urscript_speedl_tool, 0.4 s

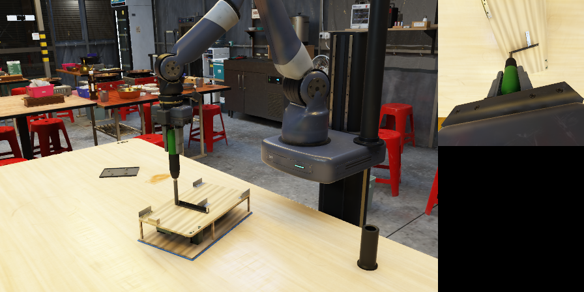R -137 330 1081, -1 100 -2, 84 0 -55, 30. Base. Camera 1332, -1 29 96, 100 3 0

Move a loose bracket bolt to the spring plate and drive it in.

speedl(in_tool([-0.001, -0.004, 0.000, 0.00, 0.00, 0.00]), a=5)
rq_move(255)
set_base([0.000, 0.000, 0.000])
